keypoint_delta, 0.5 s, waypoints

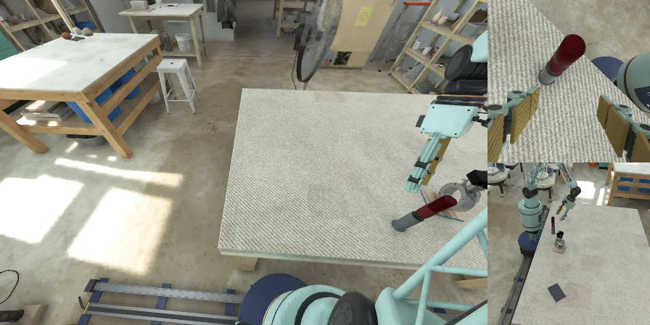R 574 470 312, -3 90 -44, -85 -26 -46, 86. Base. Head 12 50. Camera 686, 0 77 64, 100 0 0

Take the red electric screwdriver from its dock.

R500529461557479525538534525 B500500500
